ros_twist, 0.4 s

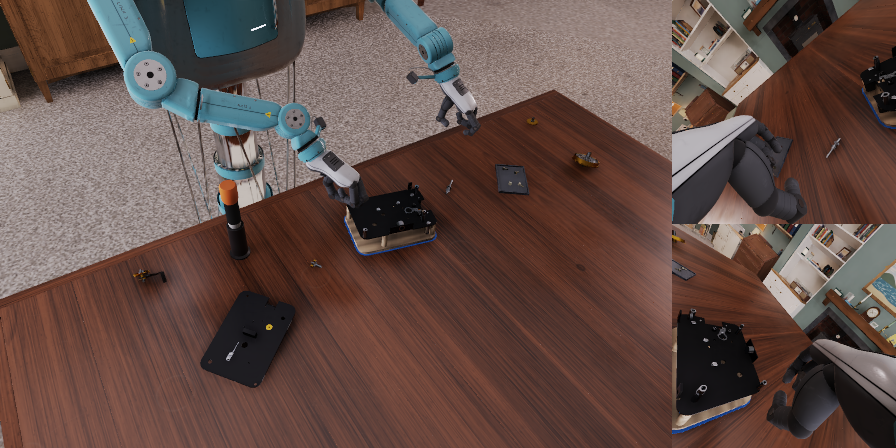R 481 72 891, 14 7 -99, 91 38 16, 6, tips 18 32 106, 18 63 108, 7 43 74. L 387 460 889, 1 1 -100, -95 -30 -1, 27, tips 17 -18 107, 16 -76 108, 6 -44 74. Base. Camera 1189 -386 1698, -60 36 -72, 51 86 0

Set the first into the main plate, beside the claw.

right_twist: {linear: {x: 0.000, y: 0.000, z: 0.000}, angular: {x: 0.00, y: 0.00, z: 0.00}}
right_gripper: {position: 0.007}
right_thumb: {thumb_x: 0.000, thumb_y: 0.000, thumb_z: 0.000}
right_index: {index_x: 0.000, index_y: 0.000, index_z: 0.000}
right_middle: {middle_x: 0.000, middle_y: 0.000, middle_z: 0.000}
left_twist: {linear: {x: -0.055, y: 0.106, z: 0.009}, angular: {x: -0.02, y: 0.01, z: 0.45}}
left_gripper: {position: 0.027}
left_thumb: {thumb_x: 0.000, thumb_y: 0.000, thumb_z: 0.000}
left_index: {index_x: 0.000, index_y: 0.000, index_z: 0.000}
left_middle: {middle_x: 0.000, middle_y: 0.000, middle_z: 0.000}
cmd_vel: {linear: {x: 0.000, y: 0.000}, angular: {z: 0.000}}
